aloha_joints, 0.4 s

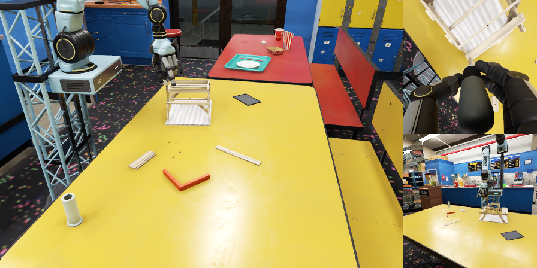R joints 7 6 15 140 -4 32 46, 451 48 247, 3 0 -100, 83 -56 3, 25, tips 0 -22 175, 30 17 178, 0 26 178, -30 95 177. Torso joints 511. Base. Camera 826 -1326 729, -12 86 -49, 99 14 -1
[0.129, 0.106, 0.270, 2.451, -0.070, 0.557, 0.794, 0.16, 0.000, -0.022, 0.175, 0.030, 0.017, 0.178, 0.000, 0.026, 0.178, -0.030, 0.095, 0.177, 0.511, 0.000, 0.000, 0.000]

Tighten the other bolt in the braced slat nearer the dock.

[0.165, 0.108, 0.294, 2.447, -0.062, 0.559, 0.509, 0.06, 0.000, 0.002, 0.165, 0.030, -0.002, 0.169, 0.000, 0.005, 0.171, -0.030, 0.094, 0.177, 0.511, 0.000, 0.000, 0.000]
